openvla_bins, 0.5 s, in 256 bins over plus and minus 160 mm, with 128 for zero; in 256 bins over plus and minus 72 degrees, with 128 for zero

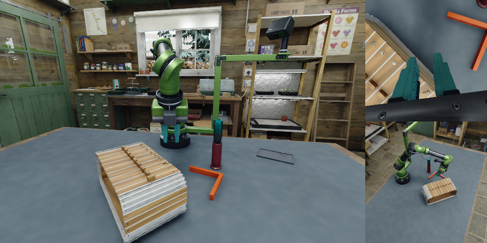R -35 48 520, -1 80 60, 100 -1 3, 24. Camera 366, 0 -97 -26

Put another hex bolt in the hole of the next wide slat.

128 142 110 118 185 146 66
